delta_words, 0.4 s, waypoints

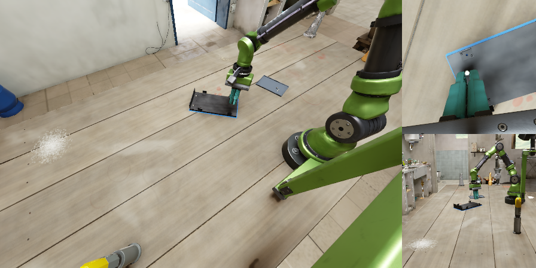R 143 466 457, -6 98 -16, -93 0 38, 6. Camera 531, 0 85 52, 100 0 0

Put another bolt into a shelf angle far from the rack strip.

R left 7 down 25 near 11 tipnear 4 ccw 10 tipleft 1 close 2
